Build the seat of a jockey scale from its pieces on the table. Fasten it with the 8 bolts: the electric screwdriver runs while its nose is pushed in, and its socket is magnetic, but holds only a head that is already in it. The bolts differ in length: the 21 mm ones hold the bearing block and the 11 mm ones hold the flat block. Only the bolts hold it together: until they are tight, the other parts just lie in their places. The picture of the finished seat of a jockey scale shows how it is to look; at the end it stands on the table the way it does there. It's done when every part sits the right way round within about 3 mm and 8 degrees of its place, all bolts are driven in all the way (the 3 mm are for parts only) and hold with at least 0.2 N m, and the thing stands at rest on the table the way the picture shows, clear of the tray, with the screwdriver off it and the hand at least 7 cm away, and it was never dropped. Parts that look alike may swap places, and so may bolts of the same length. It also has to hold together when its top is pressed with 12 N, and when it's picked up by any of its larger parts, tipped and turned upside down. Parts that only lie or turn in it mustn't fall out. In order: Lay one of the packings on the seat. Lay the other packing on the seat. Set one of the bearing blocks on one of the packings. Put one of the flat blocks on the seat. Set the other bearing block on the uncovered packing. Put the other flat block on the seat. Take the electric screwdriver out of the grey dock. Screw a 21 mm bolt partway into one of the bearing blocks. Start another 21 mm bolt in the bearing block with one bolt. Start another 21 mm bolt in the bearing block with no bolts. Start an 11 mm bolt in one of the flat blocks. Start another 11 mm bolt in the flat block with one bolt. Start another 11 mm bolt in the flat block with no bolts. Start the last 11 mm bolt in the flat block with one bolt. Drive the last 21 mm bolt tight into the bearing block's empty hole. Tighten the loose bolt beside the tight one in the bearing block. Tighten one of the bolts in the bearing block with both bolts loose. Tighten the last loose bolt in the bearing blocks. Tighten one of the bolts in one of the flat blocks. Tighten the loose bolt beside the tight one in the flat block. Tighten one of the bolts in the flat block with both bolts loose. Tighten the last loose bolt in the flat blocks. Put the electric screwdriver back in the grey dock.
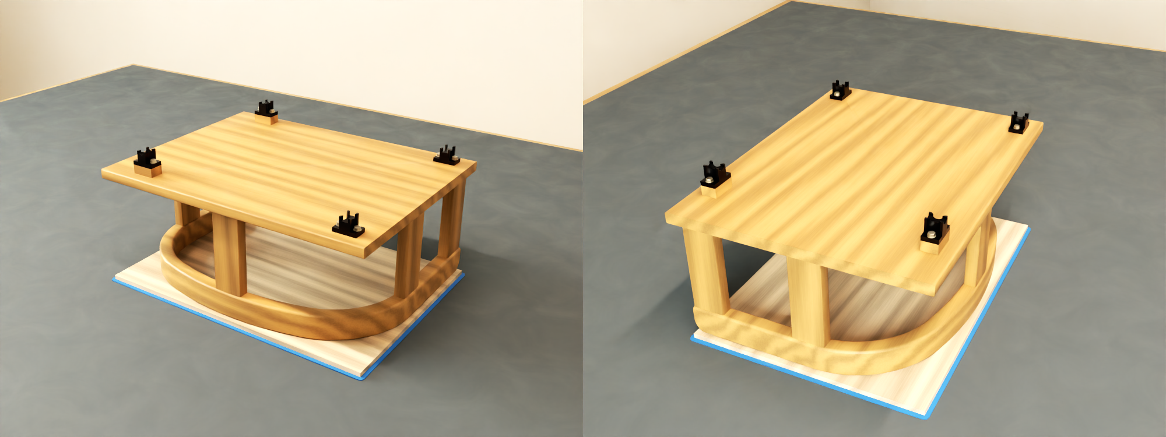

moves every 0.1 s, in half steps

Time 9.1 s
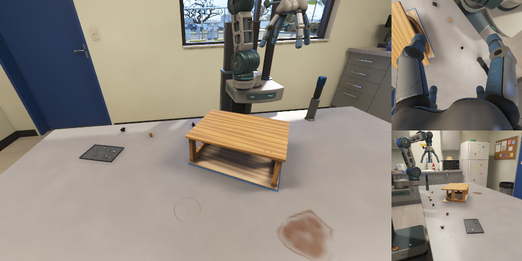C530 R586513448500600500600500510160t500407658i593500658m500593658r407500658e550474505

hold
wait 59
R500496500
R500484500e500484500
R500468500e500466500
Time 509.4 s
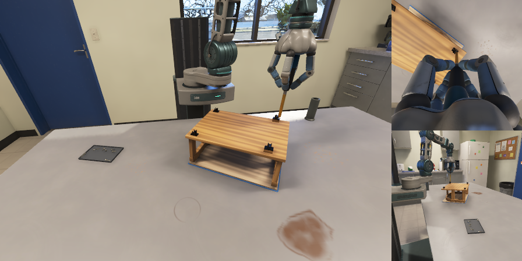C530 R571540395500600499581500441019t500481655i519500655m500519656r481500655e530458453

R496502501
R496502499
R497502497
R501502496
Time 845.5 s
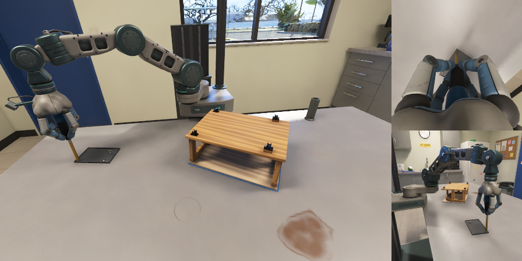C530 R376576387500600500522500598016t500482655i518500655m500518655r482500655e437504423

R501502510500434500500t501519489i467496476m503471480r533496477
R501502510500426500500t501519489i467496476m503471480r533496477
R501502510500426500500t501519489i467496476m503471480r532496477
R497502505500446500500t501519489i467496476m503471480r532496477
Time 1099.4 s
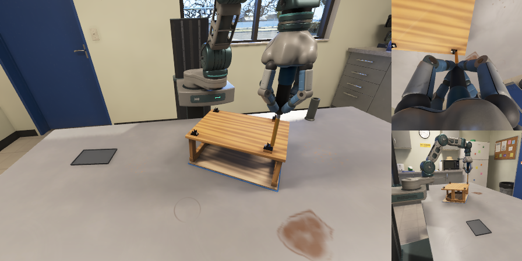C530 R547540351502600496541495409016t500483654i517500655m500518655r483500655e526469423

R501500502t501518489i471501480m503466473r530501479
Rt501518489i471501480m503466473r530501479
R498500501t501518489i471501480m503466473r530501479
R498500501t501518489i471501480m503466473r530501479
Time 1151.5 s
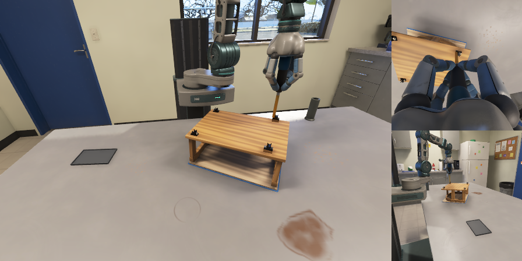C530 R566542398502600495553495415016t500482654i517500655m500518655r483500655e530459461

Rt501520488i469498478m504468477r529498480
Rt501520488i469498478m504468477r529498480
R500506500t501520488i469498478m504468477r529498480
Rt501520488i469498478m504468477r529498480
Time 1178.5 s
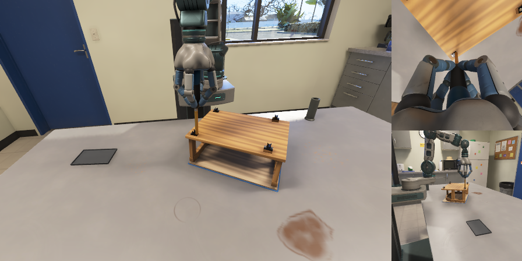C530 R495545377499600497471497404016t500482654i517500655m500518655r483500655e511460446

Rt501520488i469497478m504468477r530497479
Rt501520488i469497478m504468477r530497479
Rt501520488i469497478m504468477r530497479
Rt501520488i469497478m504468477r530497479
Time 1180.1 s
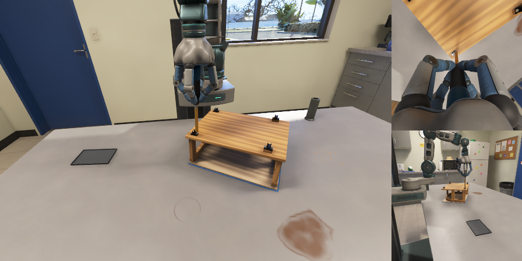C530 R495541377499600497471497404017t500482654i517500655m500518655r483500655e511460447

R501484498t501520488i469497478m504468477r530497479
R499492498t501520488i469497479m504468477r530497479
R501496502t501520488i469497479m504468477r530497479
Rt501520488i469497479m504468477r530497479
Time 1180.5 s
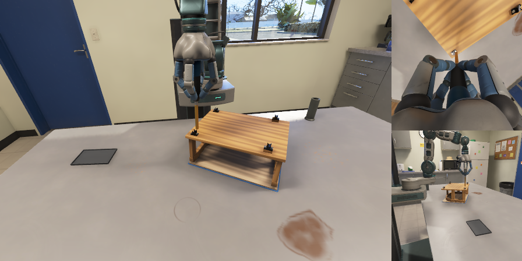C530 R495539376499600497471497404017t500482654i517500655m500518655r483500655e511460447

Rt501520488i469497478m504468477r530497479
Rt501520488i469497478m504468477r530497479
Rt501520488i469497478m504468477r530497479
Rt501520488i469497478m504468477r530497479
Rt501520488i469497478m504468477r530497479
Rt501520488i469497478m504468477r530497479
Rt501520488i469497478m504468477r530497479
Rt501520488i469497478m504468477r530497479
Rt501520488i469497478m504468477r530497479
Rt501520488i469497478m504468477r530497479
Rt501520488i469497478m504468477r530497479
Rt501520488i469497479m504468477r530497479
Rt501520488i469497479m504468477r530497479
Rt501520488i469497478m504468477r530497479
Rt501520488i469497478m504468477r530497479
Rt501520488i469497478m504468477r530497479
Rt501520488i469497479m504468477r530497479
Rt501520488i469497479m504468477r530497479
Rt501520488i469497479m504468477r530496479
Rt501520488i469497478m504468477r530496479
Rt501520488i469497478m504468477r530496479
Rt501520488i469497478m504468477r530496479
Rt501520488i469497479m504468477r530496479
Rt501520488i469497479m504468477r530496479
Rt501520488i469496479m504468477r530496479
Rt501520488i469496478m504468477r530496479
Rt501520488i469496478m504468477r530496479
Rt501520488i469496479m504468477r530496479
Rt501520488i469496479m504468477r530496479
Rt501520488i469496479m504468477r530496479
Rt501520488i469496479m504468477r530496479
Rt501520488i469496479m504468477r530496479
Rt501520488i469496479m504468477r530496479
Rt501520488i469496479m504468477r530496479
Rt501520488i469496479m504468477r530496479
Rt501520488i469496478m504468477r530496478
Rt501520488i469496478m504468477r530496478
Rt501520488i469496479m504468477r530496479
Rt501520488i469496479m504468477r530496479
Rt501520488i469496479m504468477r530496479
Rt501520488i469496478m504468477r530496478
Rt501520488i469496478m504468477r530496478
Rt501520488i469496479m504468477r530496479
Rt501520488i469496479m504468477r530496479
Rt501520488i469496479m504468477r530496479
Rt501520488i469496478m504468477r530496478
Rt501520488i469496478m504468477r530496478
Rt501520488i469496479m504468477r530496479
Rt501520488i469496479m504468477r530496479
Rt501520488i469496479m504468477r530496479
Rt501520488i469496478m504468477r530496478
Rt501520488i469496478m504468477r530496478
Rt501520488i469496479m504468477r530496479
Rt501520488i469496479m504468477r530496479
Rt501520488i469496479m504468477r530496479
Rt501520488i469496478m504468477r530496478
Rt501520488i469496478m504468477r530496478
Rt501520488i469496478m504468477r530496478
Rt501520488i469496479m504468477r530496479
Rt501520488i469496479m504468477r530496479
Rt501520488i469496479m504468477r530496479
Rt501520488i469496478m504468477r530496478
Rt501520488i469496478m504468477r530496478
Rt501520488i469496478m504468477r530496478
Rt501520488i469496479m504468477r530496479
Rt501520488i469496479m504468477r530496479
R500500500t501520488i469496479m504468477r530496479
R499504498t501520488i469496478m504468477r530496478
R500508500t501520488i469496478m504468477r530496478
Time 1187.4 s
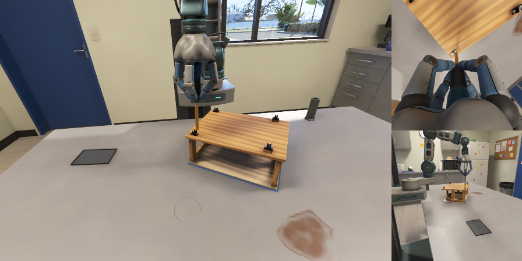C530 R495540376499600497471497404017t500482654i517500655m500518655r483500655e511460447

R500510500t501520488i469496478m504468477r530496478
R500508500t501520488i469496479m504468477r530496479
R498506501t501520488i469496479m504468477r530496479
R499506502t501520488i469496478m504468477r530496478
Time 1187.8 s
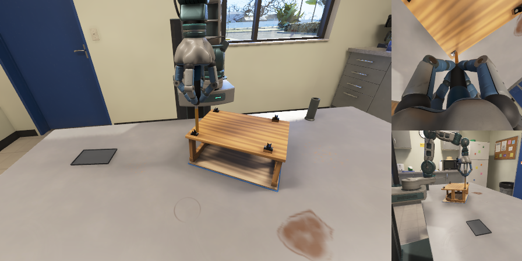C530 R495542376499600497471497404017t500482654i517500655m500518655r483500655e511460447

R499504502t501520488i469496478m504468477r530496478
R498502501t501520488i469496478m504468477r530496478
R496502501t501520488i469496479m504468477r530496479
Rt501520488i469496479m504468477r530496479
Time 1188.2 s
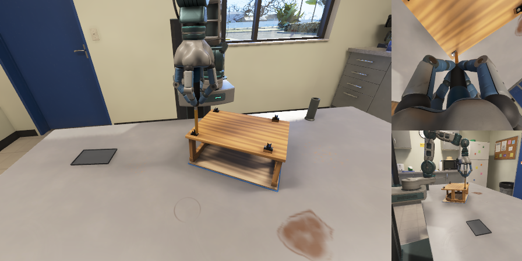C530 R495543377499600497471497404017t500482654i517500655m500518655r483500655e510460447

Rt501520488i469496478m504468477r530496478
Rt501520488i469496478m504468477r530496478
Rt501520488i469496478m504468477r530496478
Rt501520488i469496479m504468477r530496479
Rt501520488i469496479m504468477r530496479
R500500500t501520488i469496478m504469477r530496478
R500502500t501520488i469496478m504469477r530496478
R501504502t501520488i469496478m504468477r530496478
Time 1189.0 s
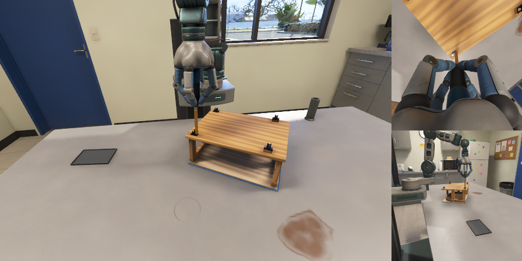C530 R495543377499600497471497404017t500482654i517500655m500518655r483500655e510460447

R501504502t501520488i469496478m504468477r530496478
R500506500t501520488i469496479m504468477r530496479
R500508500t501520488i469496479m504468477r530496479
R500510500t501520488i469496478m504469477r530496478
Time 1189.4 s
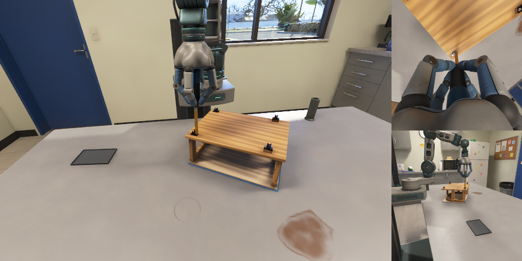C530 R495544377499600497471497404016t500482654i517500655m500518655r483500655e510460447

R500510500t501520488i469496478m504469477r530496478
R498510501t501520488i469496478m504469477r530496478
R498508501t501520488i469496478m504469477r530496478
Rt501520488i469496478m504469477r530496478
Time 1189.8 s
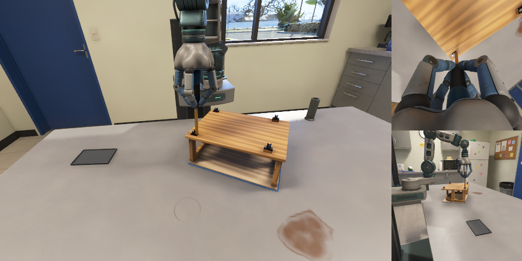C530 R495545377499600497471497404017t500482654i517500655m500518655r483500655e510460446

R498506501500502500500t501520488i469496478m504468477r530496478
Rt501520488i469496478m504468477r530496478
Rt501520488i469496478m504469477r530496478
Rt501520488i469496478m504469477r530496478
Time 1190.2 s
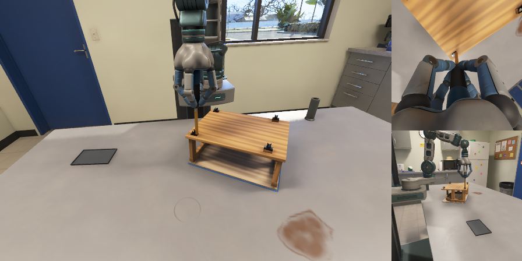C530 R495545377499600497471497404017t500482654i517500655m500518655r483500655e510460446

R500504500t501520488i469496478m504469477r530496478
R500500500t501520488i469496478m504469477r530496478
R500498500t501520488i469496478m504469477r530496478
R500494500t501520488i469496478m504468477r530496478
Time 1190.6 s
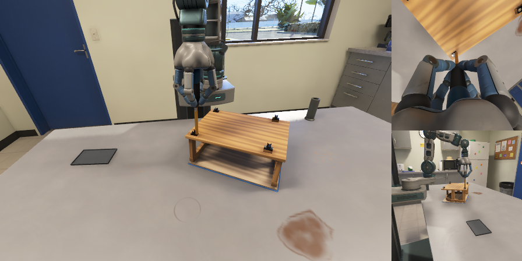C530 R495544377499600497471497405017t500482654i517500655m500518655r483500655e510460447

R500488500t501520488i469496478m504468477r530496478
R502478499t501520488i469496478m504468477r530496478
R502472499t501520488i469496479m504468477r530496479
R500478500t501520488i469496479m504468477r530496479
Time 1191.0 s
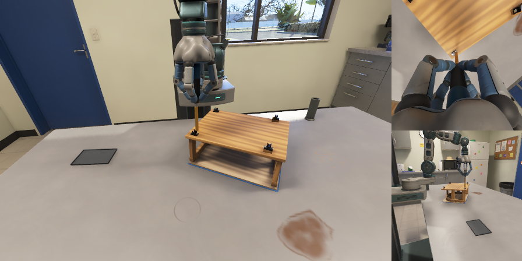C530 R495540377499600497470497405017t500482654i517500655m500518655r483500655e511460448

R499488498t501520488i469496478m504468477r530496478
R499494498t501520488i469496478m504468477r530496478
Rt501520488i469496478m504468477r530496478
Rt501520488i469496479m504468477r530496479
Rt501520488i469496479m504468477r530496479
Rt501520488i469496478m504468477r530496478
Rt501520488i469496478m504468477r530496478
Rt501520488i469496478m504469477r530496478
Rt501520488i469496479m504469477r530496479
Rt501520488i469496478m504468477r530496478
Rt501520488i469496478m504468477r530496478
Rt501520488i469496478m504468477r530496478
Rt501520488i469496479m504469477r530496479
Rt501520488i469496479m504469477r530496479
Rt501520488i469496478m504468477r530496478
Rt501520488i469496478m504468477r530496478
Rt501520488i469496478m504468477r530496478
Rt501520488i469496478m504469477r530496478
Rt501520488i469496479m504469477r530496479
Rt501520488i469496478m504469477r530496478
Rt501520488i469496478m504468477r530496478
Rt501520488i469496478m504468477r530496478
Rt501520488i469496478m504469477r530496478
Rt501520488i469496479m504469477r530496479
Rt501520488i469496478m504469477r530496478
Rt501520488i469496478m504469477r530496478
Rt501520488i469496478m504469477r530496478
Rt501520488i469496478m504469477r530496478
Rt501520488i469496478m504469477r530496478
Rt501520488i469496478m504469477r530496478
Rt501520488i469496478m504469477r530496478
Rt501520488i469496478m504469477r530496478
Rt501520488i469496478m504469477r530496478
Rt501520488i469496478m504469477r530496478
Rt501520488i469496478m504469477r530496478
R501496502t501520488i469496478m504469477r530496478
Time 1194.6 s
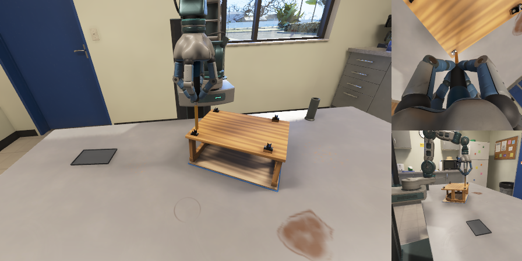C530 R495539376499600497470497405017t500482654i517500655m500518655r483500655e511460448

R501494502t501520488i469496478m504469477r530496478
R501490504t501520488i469496478m504469477r530496478
R502480508t501520488i469496478m504469477r530496478
R506472521t501520488i469496478m504469477r530496478
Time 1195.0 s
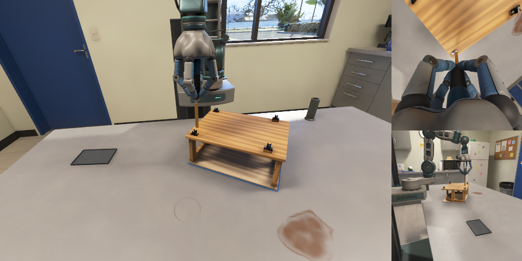C530 R495537377499600497470497405017t500482654i517500655m500518655r483500655e511459449

R516478545t501520488i469496478m504469477r530496478
R525488568500498500500t501520488i469496478m504469477r530496478
R530494581t501520488i469496478m504469477r530496478
R532496589t501520488i469496478m504469477r530496478
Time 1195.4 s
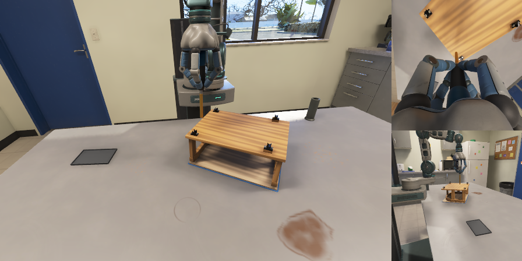C530 R500534390499600496471496404017t500482654i517500655m500518655r483500655e515460463

R533498592t501520488i469496478m504469477r530496478
R532500595502498499500t501520488i469496478m504469477r530496478
R532504593t501520488i469496478m504469477r530496478
R527506586502498499500t501520488i469496478m504469477r530496478e533532582
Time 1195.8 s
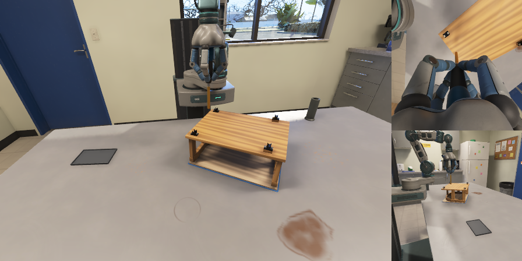C530 R508535410499600496472496404017t500482654i517500655m500518655r483500655e522465484

R522508566t501520488i469496478m504469477r530496478
R516508543t501520488i469496478m504469477r530496478
R506506521t501520488i469496478m504469477r530496478
R502504508t501520488i469496478m504469477r530496478
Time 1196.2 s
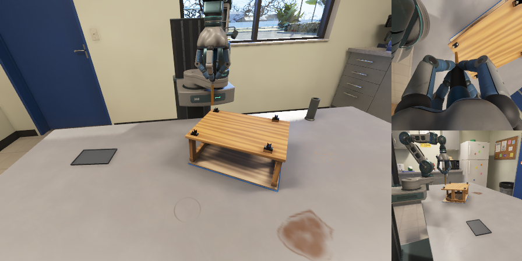C530 R511537421499600496473496404017t500482654i517500655m500518655r483500655e526470494

Rt501520488i469496478m504469477r530496478
Rt501520488i469496478m504469477r530496478
Rt501520488i469496478m504469477r530496478
Rt501520488i469496478m504469477r530496478
Rt501520488i469496478m504469477r530496478
Rt501520488i469496478m504469477r530496478
Rt501520488i469496478m504469477r530496478
Rt501520488i469496478m504469477r530496478
Rt501520488i469496478m504469477r530496478
Rt501520488i469496478m504469477r530496478
Rt501520488i469496478m504469477r530496478
Rt501520488i469496478m504469477r530496478
Rt501520488i469496478m504469477r530496478
Rt501520488i469496478m504469477r530496478
Rt501520488i469496478m504469477r530496478
Rt501520488i469496478m504469477r530496478
Rt501520488i469496478m504469477r530496478
Rt501520488i469496478m504469477r530496478
Rt501520488i469496478m504469477r530496478
Rt501520488i469496478m504469477r530496478
Rt501520488i469496478m504469477r530496478
Rt501520488i469496478m504469477r530496478
Rt501520488i469496478m504469477r530496478
Rt501520488i469496478m504469477r530496478
Rt501520488i469496478m504469477r530496478
Rt501520488i469496478m504469477r530496478
Rt501520488i469496478m504469477r530496478
Rt501520488i469496478m504469477r530496478
Rt501520488i469496478m504469477r530496478
Rt501520488i469496478m504469477r530496478
Rt501520488i469496478m504469477r530496478
Rt501520488i469496478m504469477r530496478
Rt501521488i469496478m504469477r530496478
Rt501521488i469496478m504469477r530496478
Rt501521487i469496478m504469477r530496478
Rt501521487i469496478m504469477r530496478
Rt501521487i469496478m504469477r530496478
R501498502t501521487i469496478m504469477r530496478
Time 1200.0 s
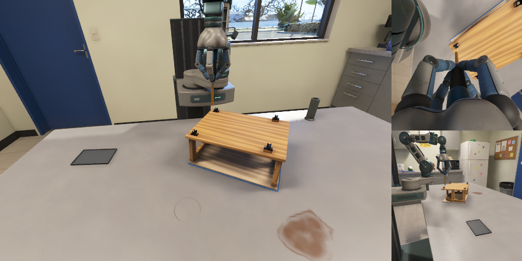C530 R511537421499600497473497404017t500482655i517500655m500518655r483500655e526470494

R502502508t501521487i469496478m504469477r530496478
R506506513t501521487i469496478m504469477r530496478
R509510516t501521487i469496478m504469477r530496478
R509512516t501521487i469496478m504469477r530496478
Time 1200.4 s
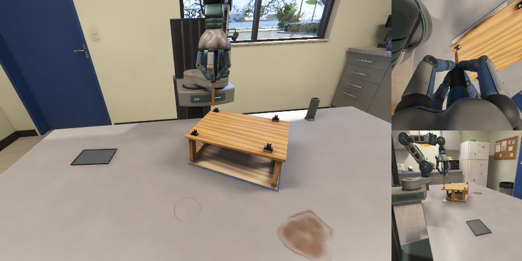C530 R512539423499600496473496404017t500482655i517500655m500518655r483500655e527471496

R505512511t501521487i469496478m504469477r530496478
R501510504t501521487i469496478m504469477r530496478
R502508499t501521487i469496478m504469477r530496478
R504506499t501521487i469496478m504469477r530496478
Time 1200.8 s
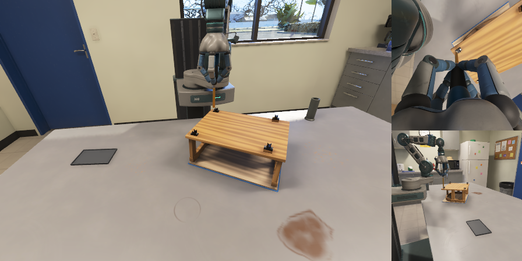C530 R513541424499600497473496404017t500482655i517500655m500518655r483500655e527472497

Rt501521487i469496478m504469477r530496478
R502500499t501521487i469496478m504469477r530496478
Rt501521487i469496478m504469477r530496478
Rt501521487i469496478m504469477r530496478
